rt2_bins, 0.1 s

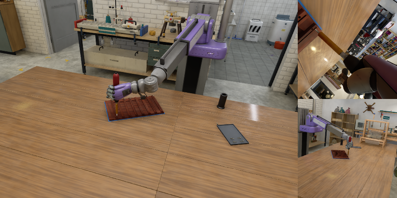R 799 -385 151, -27 -96 -9, 95 -25 -20, 0, tips 36 64 103, 19 31 73, 5 29 74, -8 26 68, -20 28 66. Base. Camera 1623 38 663, -83 -20 -52, -27 96 5

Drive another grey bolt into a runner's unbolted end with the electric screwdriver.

0 128 128 128 128 128 128 255 128 128 128 128 128 128 128 128 128 128 128 128 128 128 128 128 128 128
